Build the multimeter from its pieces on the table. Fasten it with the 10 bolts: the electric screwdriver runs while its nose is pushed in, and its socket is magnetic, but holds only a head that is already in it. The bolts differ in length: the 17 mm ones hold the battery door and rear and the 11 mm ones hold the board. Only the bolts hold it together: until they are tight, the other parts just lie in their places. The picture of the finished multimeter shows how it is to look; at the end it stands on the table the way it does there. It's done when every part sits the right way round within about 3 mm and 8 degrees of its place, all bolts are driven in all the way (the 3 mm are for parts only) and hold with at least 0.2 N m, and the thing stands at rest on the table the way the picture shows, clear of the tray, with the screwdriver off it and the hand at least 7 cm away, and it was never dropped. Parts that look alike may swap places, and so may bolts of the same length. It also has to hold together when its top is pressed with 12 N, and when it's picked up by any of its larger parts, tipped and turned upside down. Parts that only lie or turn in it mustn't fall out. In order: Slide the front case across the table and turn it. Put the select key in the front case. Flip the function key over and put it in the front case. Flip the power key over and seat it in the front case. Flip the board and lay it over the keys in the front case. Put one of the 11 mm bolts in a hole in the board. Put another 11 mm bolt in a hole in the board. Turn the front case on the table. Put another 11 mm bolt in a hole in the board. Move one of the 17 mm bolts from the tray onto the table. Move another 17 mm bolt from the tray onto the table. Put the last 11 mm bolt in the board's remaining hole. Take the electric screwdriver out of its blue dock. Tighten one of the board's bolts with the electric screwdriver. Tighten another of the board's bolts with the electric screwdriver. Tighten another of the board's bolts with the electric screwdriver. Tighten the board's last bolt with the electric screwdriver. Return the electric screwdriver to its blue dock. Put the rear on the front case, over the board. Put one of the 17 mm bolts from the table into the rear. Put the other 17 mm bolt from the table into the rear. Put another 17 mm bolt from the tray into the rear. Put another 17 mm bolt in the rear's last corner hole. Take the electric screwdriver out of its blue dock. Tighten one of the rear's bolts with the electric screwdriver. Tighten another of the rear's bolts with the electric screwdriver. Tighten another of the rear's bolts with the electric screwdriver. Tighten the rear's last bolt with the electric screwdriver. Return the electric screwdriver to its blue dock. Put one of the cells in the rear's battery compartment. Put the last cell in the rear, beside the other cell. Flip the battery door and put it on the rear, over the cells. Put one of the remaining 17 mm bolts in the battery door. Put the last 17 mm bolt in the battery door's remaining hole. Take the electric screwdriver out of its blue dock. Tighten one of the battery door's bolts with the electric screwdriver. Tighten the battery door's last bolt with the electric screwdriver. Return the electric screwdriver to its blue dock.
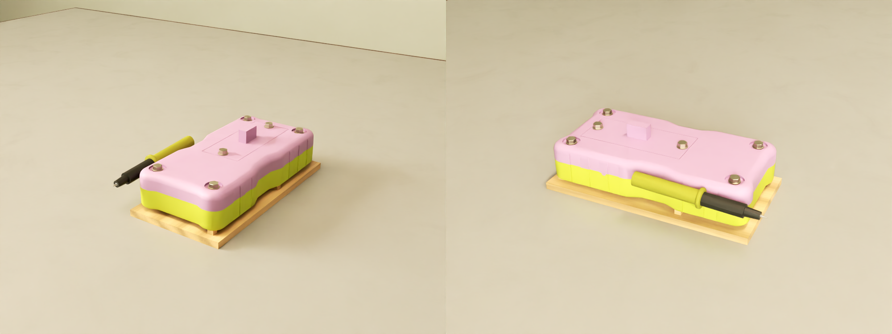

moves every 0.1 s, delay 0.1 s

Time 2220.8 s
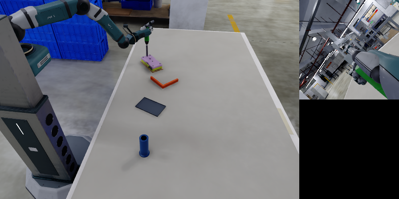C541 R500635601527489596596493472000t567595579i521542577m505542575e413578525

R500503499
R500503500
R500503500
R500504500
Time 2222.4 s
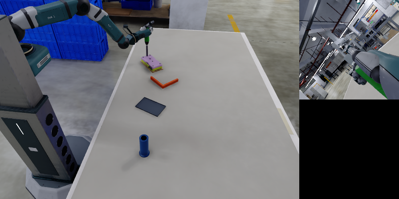C541 R500636601527489596596493472000t567594579i521542577m505541575e413579525

R501504500
hold
R500504499m500501493
R500504499
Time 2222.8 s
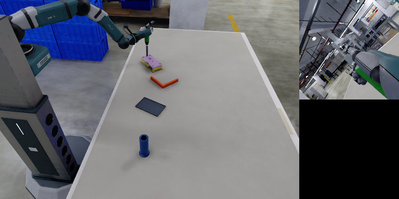C541 R500636601527489596596493472000t567594579i521542577m505541575e413579525

Ri501500493
R500505499
hold
R500505499i500500493m501501492
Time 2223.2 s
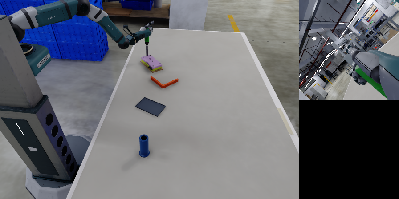C541 R500636601527489596596493472000t567594579i522541576m505541575e413579525

hold
R501505499
hold
R501505499
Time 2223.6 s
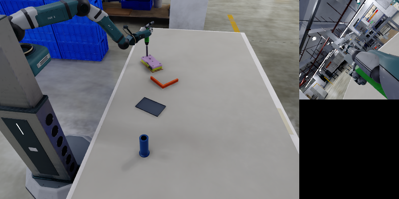C541 R500637601527490596596493472000t567594579i522541576m505541575e413580525

R500505499
R500505499
R500506499m500501492
hold
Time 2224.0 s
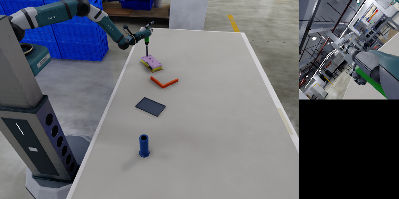C541 R500637601527490596596492472000t567594579i522541576m505541575e413580525

hold
R501506499
hold
R501507498
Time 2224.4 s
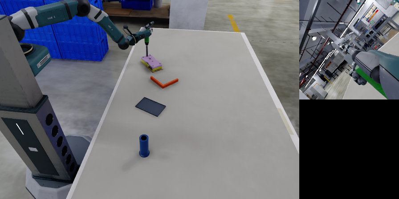C541 R500637601527490596596492472000t568594579i522541576m505541575e413580525

hold
R501507499
R501508499
hold
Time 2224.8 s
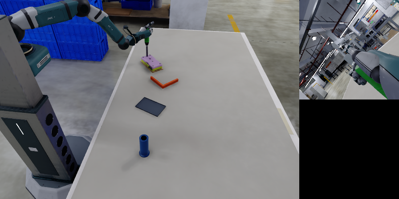C541 R500637601527490596596492472000t568594579i522541576m505541575e413580525

hold
hold
hold
hold
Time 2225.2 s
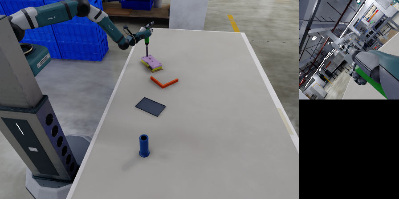C541 R500637601527490596596492472000t568594579i522541576m505541575e413581525

hold
hold
hold
hold
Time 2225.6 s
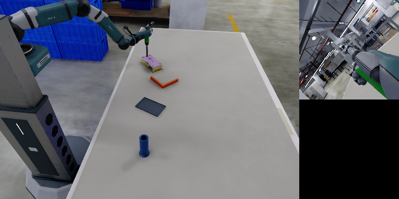C541 R500638601527490596596492472000t568594579i522541576m505540575e413581525

Ri500501493
Ri500501492m500501492
hold
hold
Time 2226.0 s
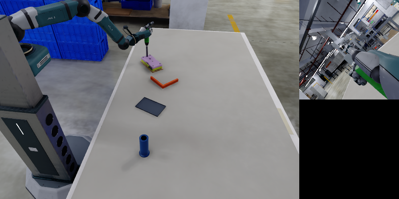C541 R499637601527490596596492472000t568594579i521540575m505540574e413581525

hold
hold
hold
hold
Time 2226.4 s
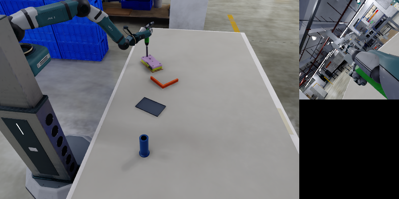C541 R500637601527490596596492472000t568594579i521540575m505540574e413581525

hold
hold
hold
hold
